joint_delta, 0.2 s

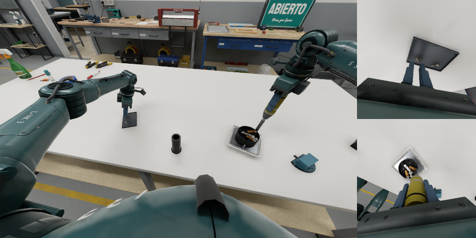R joints 92 43 -82 79 -91 100 -8, 541 -267 218, 0 0 -100, 70 -71 0, 37. L joints 79 29 -99 37 80 -86 -51, 580 409 36, -16 30 -94, -87 -49 0, 15. Torso joints 353. Base. Camera 109 15 523, 69 13 -71, 18 -98 0

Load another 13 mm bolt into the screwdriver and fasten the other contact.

R500500500501499499500463 L500501500501500500501500
